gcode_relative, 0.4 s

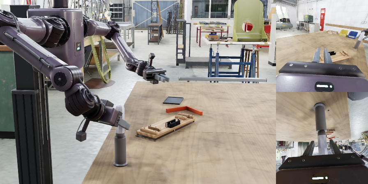R 382 -470 904, 42 73 -54, -87 50 0, 52. L 519 113 944, 58 -81 -10, -81 -59 0, 13. Base. Camera 556 -1563 1265, -10 97 -22, 99 10 0

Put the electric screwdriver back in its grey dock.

T1 G91 G1 X-18.7 Y-33.6 Z24.9
